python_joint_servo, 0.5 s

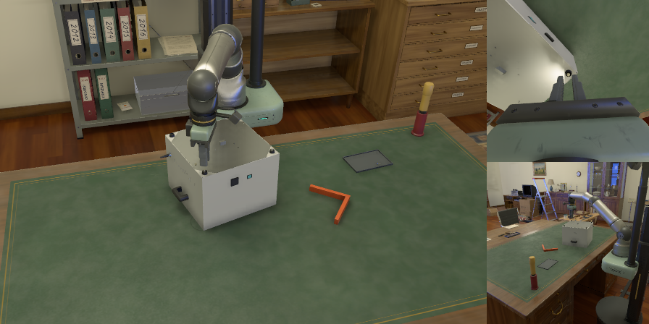R joints 14 51 -18 42 14 88 89, 674 -237 239, 0 0 -100, 90 -43 0, 16. Torso joints 431. Base. Camera 1849 -495 1065, -78 25 -57, 29 96 2
arm.servo_j([0.243, 0.882, -0.314, 0.740, 0.240, 1.542, 1.560])
arm.gripper.move(0.016)
torso.move(0.431)
base.move(0.000, 0.000, 0.000)

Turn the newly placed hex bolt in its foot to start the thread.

arm.servo_j([0.261, 0.887, -0.296, 0.782, 0.267, 1.497, 1.541])
arm.gripper.move(0.013)
